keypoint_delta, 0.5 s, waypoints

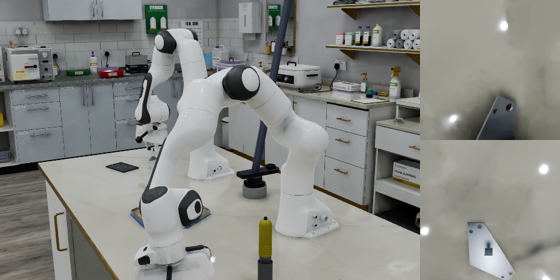R -319 649 2556, 0 100 0, -81 0 59, 30. L -91 686 1163, 19 98 -1, -98 19 7, 35. Camera 707, 0 23 97, 100 2 0

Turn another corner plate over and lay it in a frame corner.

R500500500500499500500499500 L500500500488502501512497499
